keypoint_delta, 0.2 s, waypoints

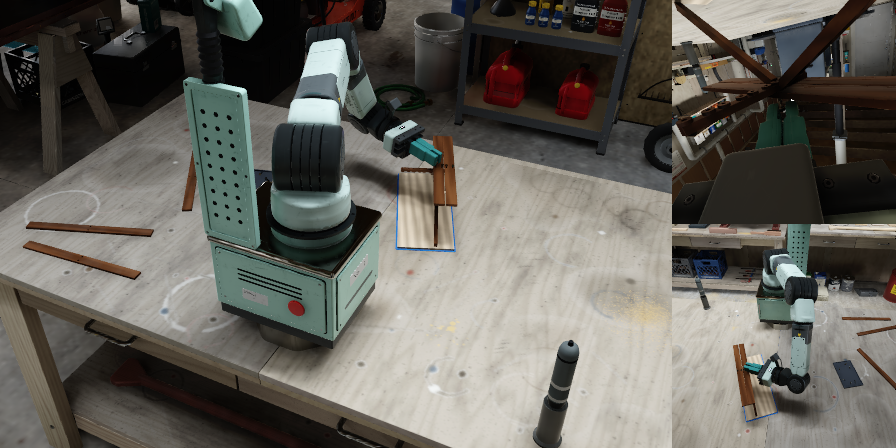R 223 856 1463, 70 15 -70, 71 0 71, 6. Camera 1003, -1 58 81, 100 1 0

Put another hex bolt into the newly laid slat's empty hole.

R500502500504500504496500496
